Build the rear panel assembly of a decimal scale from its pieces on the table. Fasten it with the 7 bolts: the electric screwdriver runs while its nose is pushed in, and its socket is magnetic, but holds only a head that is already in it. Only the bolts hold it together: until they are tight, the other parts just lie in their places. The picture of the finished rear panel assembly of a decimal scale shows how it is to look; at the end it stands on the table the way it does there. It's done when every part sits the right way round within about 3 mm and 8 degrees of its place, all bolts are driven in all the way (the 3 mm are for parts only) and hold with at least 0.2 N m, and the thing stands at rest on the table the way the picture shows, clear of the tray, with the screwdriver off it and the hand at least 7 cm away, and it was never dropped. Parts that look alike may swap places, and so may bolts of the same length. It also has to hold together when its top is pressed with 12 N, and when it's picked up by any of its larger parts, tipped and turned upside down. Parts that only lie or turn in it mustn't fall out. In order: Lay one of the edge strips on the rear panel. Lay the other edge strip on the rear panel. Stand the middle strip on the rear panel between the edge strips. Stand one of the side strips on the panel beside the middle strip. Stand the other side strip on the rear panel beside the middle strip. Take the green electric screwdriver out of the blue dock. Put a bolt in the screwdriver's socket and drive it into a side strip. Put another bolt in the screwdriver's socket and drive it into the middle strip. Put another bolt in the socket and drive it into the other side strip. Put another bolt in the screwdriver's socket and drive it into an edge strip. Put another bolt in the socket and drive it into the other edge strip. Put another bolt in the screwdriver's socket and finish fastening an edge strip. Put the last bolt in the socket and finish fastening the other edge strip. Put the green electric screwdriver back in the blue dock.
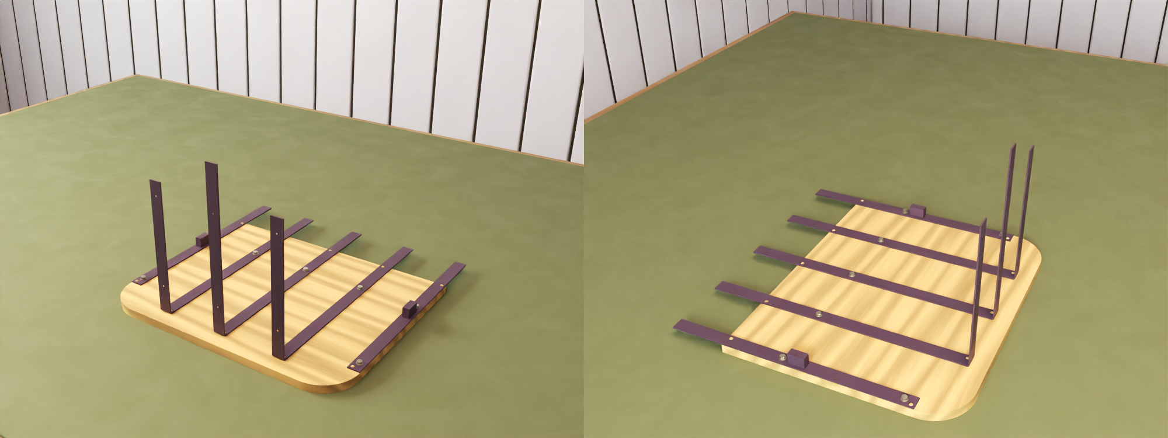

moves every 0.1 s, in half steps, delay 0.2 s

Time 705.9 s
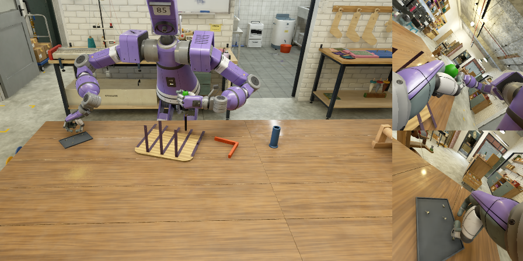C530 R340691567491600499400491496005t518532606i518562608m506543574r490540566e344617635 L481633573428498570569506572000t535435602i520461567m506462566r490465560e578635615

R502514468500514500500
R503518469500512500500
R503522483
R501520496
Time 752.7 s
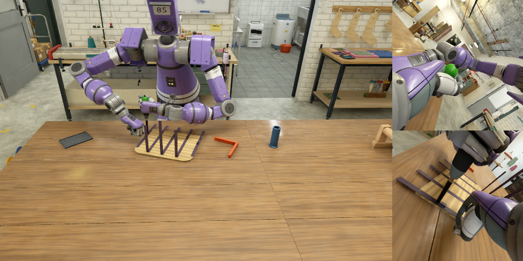C530 R427690558500600499597500476000t518540606i520550607m506544564r490543557e348618605 L432646588449497586586506552000t535435602i521461566m505462566r490465560e544661590

L500506497
L500506497
hold
L500506500
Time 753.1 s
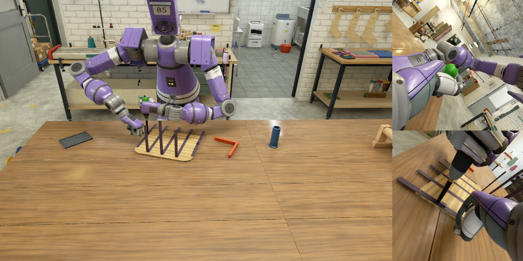C530 R427690558500600499597500476000t518540606i520550607m506544564r490543557e348619605 L432647588449498586586506551000t535435602i520461566m505462566r490465560e544661590

hold
hold
L500508497
Lr499491494
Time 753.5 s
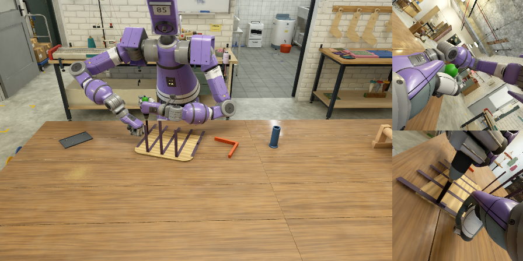C530 R427690558500600499597500476000t518540606i520550607m506544564r490543557e348619605 L432647588449498586586506551000t535435602i520461566m505462566r490465560e544661590

hold
hold
L500508500
hold
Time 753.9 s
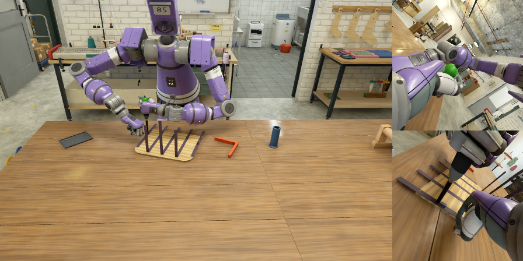C530 R427690558500600499597500476000t518540606i520550607m506544564r490543557e348619605 L432647588449498586586506551000t535435602i520461566m505462566r490465560e544661590

Li500492491
hold
hold
L500508497
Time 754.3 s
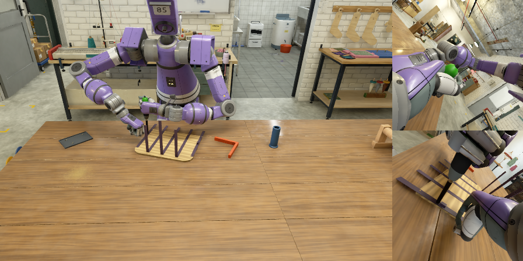C530 R427690558500600499597500476000t518540606i520550607m506544564r490543557e348619605 L432648588449498586586506551000t535435602i520461566m505462566r490465560e544661590

hold
hold
Lr499491493
L501508499
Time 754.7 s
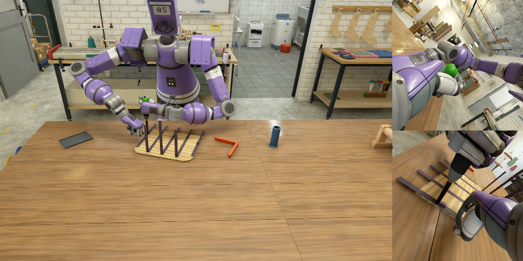C530 R427690558500600499597500476000t518540606i520550607m506544564r490543557e348619605 L432648588449498586586506551000t535435602i520461566m505462566r490465560e544661590

hold
hold
L500508497i501492491
hold
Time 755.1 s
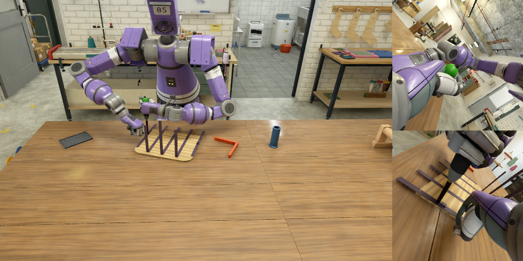C530 R427690558500600499597500476000t518540606i520550607m506544564r490543557e348619605 L432648588449498586586506551000t535435602i520461566m505462566r490465560e544661591

Lm500492493
hold
hold
hold
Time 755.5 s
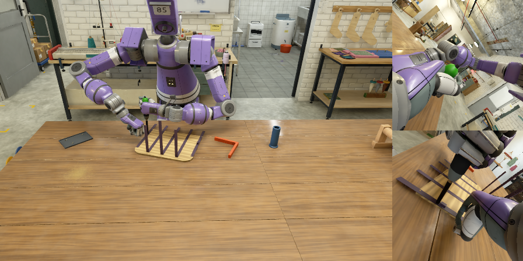C530 R427690558500600499597500476000t518540606i520550607m506544564r490543557e348619605 L432648588449498586586506551000t535435602i520461566m506462566r490465560e544661591

hold
hold
hold
hold
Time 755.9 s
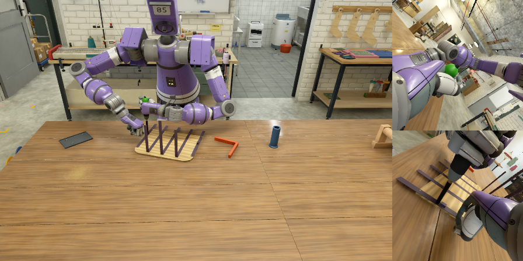C530 R427690558500600499597500476000t518540606i520550607m506544564r490543557e348619605 L432648588449498586586506551000t535435602i520461566m506462566r490465560e544661591

hold
hold
hold
hold
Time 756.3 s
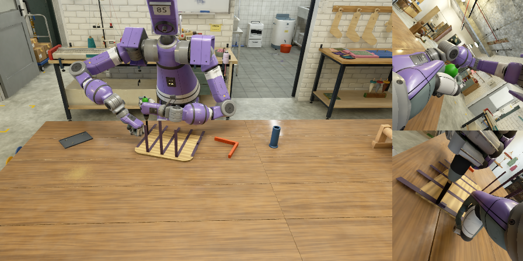C530 R427690558500600499597500476000t518540606i520550607m506544564r490543557e348619605 L432648588448498586585506552000t535435602i520461567m506462566r490464560e544661591

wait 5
Lm500493493
hold
hold
Lr500491492
hold
hold
Lr499491493
hold
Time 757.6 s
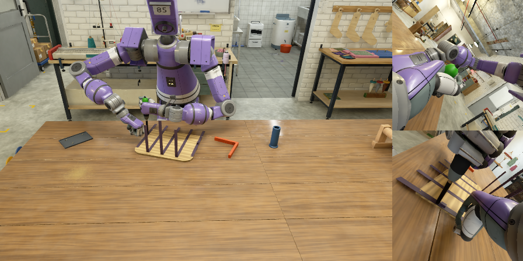C530 R427690558500600499597500476000t518540606i520550607m506544564r490543557e348619605 L432648588449498586586506551000t535435602i520461566m506462566r491465560e544661591

hold
hold
hold
hold
hold
hold
Lr498491493
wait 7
Lm499492494
Lr500491493
hold
hold
hold
hold
hold
hold
Lm500493493
hold
hold
Lr499491494
hold
hold
hold
hold
hold
Lr498491493
hold
hold
Lr499491493
hold
hold
hold
hold
hold
Lr500491493
Lm500492493
hold
hold
hold
hold
Lr499491493
hold
hold
hold
hold
hold
hold
Lm500492494
hold
hold
Lr498491493
hold
hold
hold
Lm500493493
R500496497 L500500497r499491493
R496478493499504499500t500501499i500501499m500500502r500499502 L500460497
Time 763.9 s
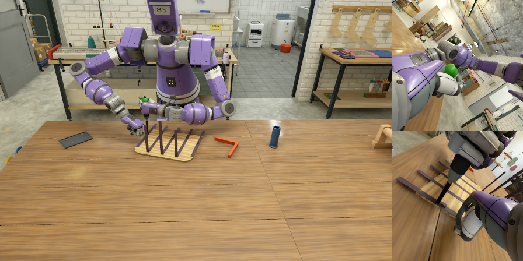C530 R427690558500600499597500476000t518540606i520550607m506544564r490543557e348619605 L432648588449498586586506551000t535435602i520461566m506462566r490465560e544661591

R492462486496512496500t500496500i499507500m500499505r500499505 L500418497e509482458
R483460474493520490500t500492501i499511501m500499509r500499505 L500414500r500491493
R479470464490528487500i499510501r500499506 L499444501
R475480460489532486500i499505501m500500505r500499505 L499472501i501493490
